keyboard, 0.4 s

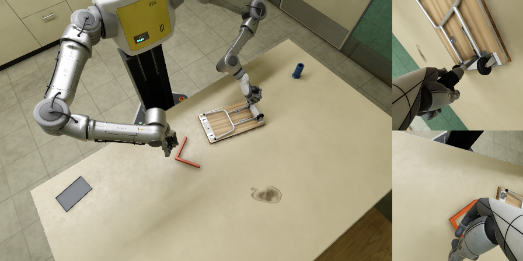R -167 1000 420, 13 77 -63, 11 62 78, 0, tips 18 40 122, 19 62 123, 7 47 80, -11 43 71. L 290 997 750, 94 33 6, 12 -50 85, 0, tips 25 -81 121, 25 -85 103, 6 -55 88, -12 -42 79. Base. Camera 1894, -4 88 47, 100 5 0

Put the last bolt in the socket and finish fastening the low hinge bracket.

L> d1 f4 l1
